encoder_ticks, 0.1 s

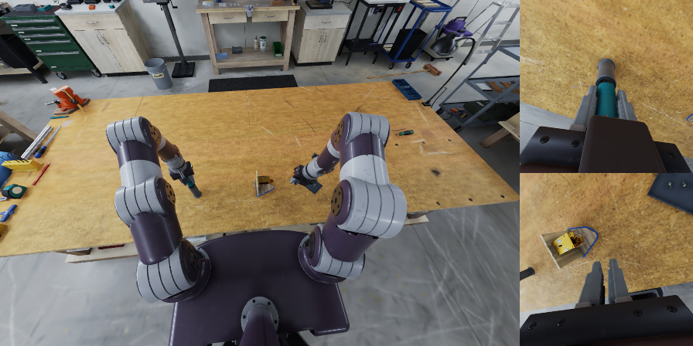R joints 18 18 55 91 71 22 113, 417 -217 183, 23 30 -93, -27 -89 -36, 12. L joints 16 58 3 93 0 26 0, 487 307 152, 0 0 -100, 27 -96 0, 30. Torso joints 813. Base. Camera 14 -6 916, 54 -6 -84, -10 -99 0
2249,2252,2671,3089,2858,2304,3332,12,2225,2712,2083,3101,2047,2343,2048,30,813,0,0,2048

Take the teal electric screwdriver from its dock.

2250,2251,2672,3089,2860,2304,3330,12,2225,2666,2077,3127,2048,2369,2046,0,814,0,0,2048
